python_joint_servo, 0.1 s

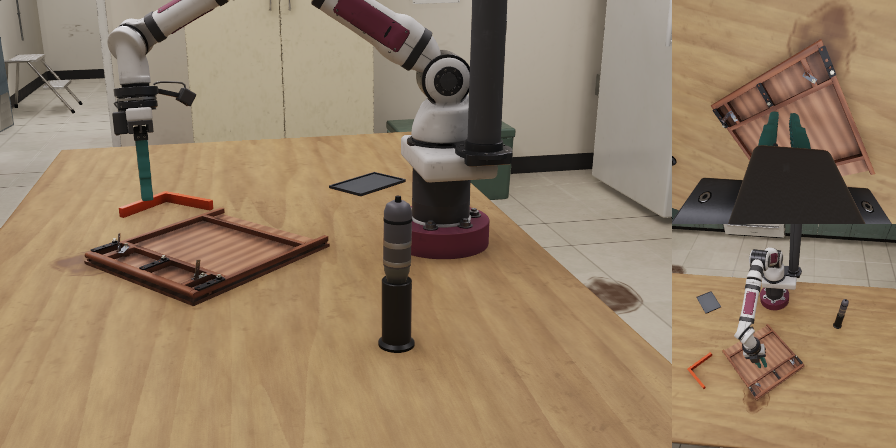R joints 5 48 69 -10 77 -40, 498 2 884, -2 19 -98, 14 -97 -19, 14. Camera 360 1285 1254, -13 -94 -33, -99 14 -2
arm.servo_j([0.087, 0.845, 1.211, -0.168, 1.339, -0.694])
arm.gripper.move(0.014)

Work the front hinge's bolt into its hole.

arm.servo_j([0.144, 0.961, 1.109, -0.124, 1.272, -0.918])
